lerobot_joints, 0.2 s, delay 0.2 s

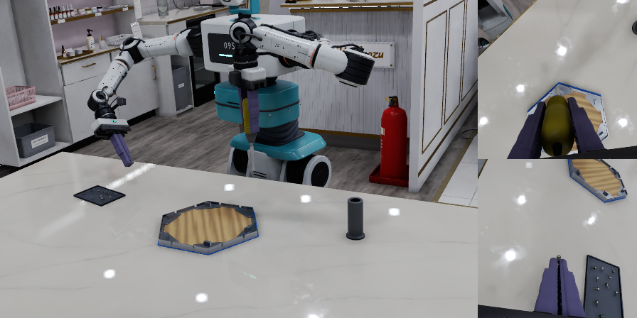R joints 69 76 -95 101 -50 47 -108, 421 -248 70, 12 70 -70, 94 14 30, 2. L joints 87 63 -65 126 102 -109 47, 347 262 255, 0 1 -100, 30 95 1, 34. Torso joints 350. Base. Camera 1464 1359 721, -66 -68 -34, -70 71 -7
{"right_j1.pos": 68.7, "right_j2.pos": 75.7, "right_j3.pos": -95.0, "right_j4.pos": 100.6, "right_j5.pos": -49.9, "right_j6.pos": 47.2, "right_j7.pos": -107.7, "right_grip.pos": 1, "left_j1.pos": 86.5, "left_j2.pos": 62.7, "left_j3.pos": -64.6, "left_j4.pos": 126.0, "left_j5.pos": 102.0, "left_j6.pos": -109.2, "left_j7.pos": 47.3, "left_grip.pos": 27, "t1.pos": 349.9, "forward.pos": 0.0, "left.pos": 0.0, "turn_left.pos": 0.0}

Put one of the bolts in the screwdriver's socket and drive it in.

{"right_j1.pos": 59.0, "right_j2.pos": 80.9, "right_j3.pos": -95.4, "right_j4.pos": 102.8, "right_j5.pos": -24.5, "right_j6.pos": 45.5, "right_j7.pos": -122.9, "right_grip.pos": 0, "left_j1.pos": 96.8, "left_j2.pos": 46.6, "left_j3.pos": -77.0, "left_j4.pos": 122.2, "left_j5.pos": 103.7, "left_j6.pos": -102.6, "left_j7.pos": 60.2, "left_grip.pos": 19, "t1.pos": 342.4, "forward.pos": -0.3, "left.pos": 0.0, "turn_left.pos": 0.0}
